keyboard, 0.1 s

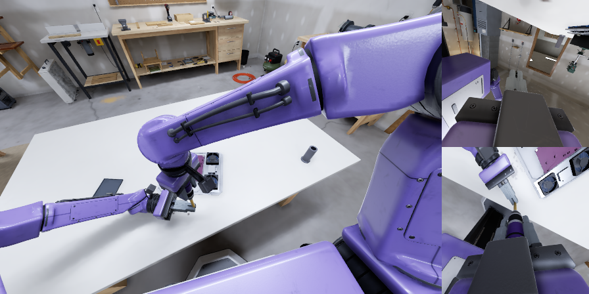R -96 396 184, 0 100 0, 44 0 90, 32. L -104 547 185, 99 0 -11, 11 0 99, 3. Base. Camera 659, 0 75 66, 100 0 0

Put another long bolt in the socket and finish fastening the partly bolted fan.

R> x32 L> z3
